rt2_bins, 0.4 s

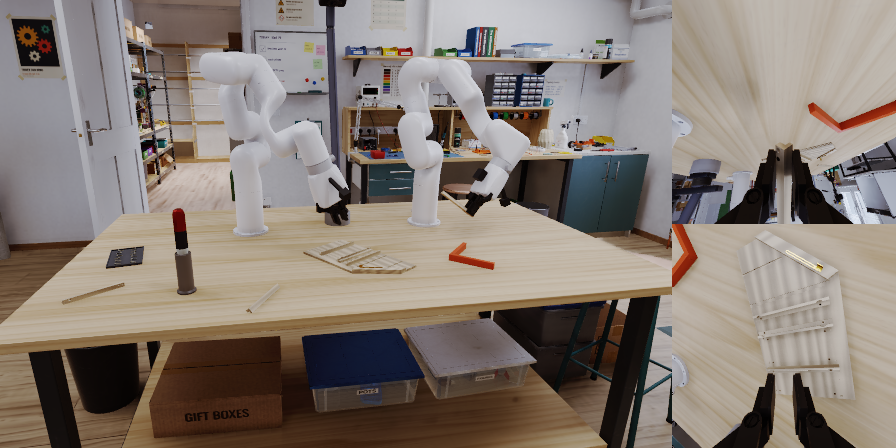R 351 -59 894, -5 37 -93, 33 -87 -36, 18. L 291 402 881, 9 -59 -80, 100 4 8, 16. Camera 1562 -283 1245, -94 17 -30, 17 98 0

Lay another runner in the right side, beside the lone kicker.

0 137 125 139 132 175 37 203 159 63 136 109 78 82 216
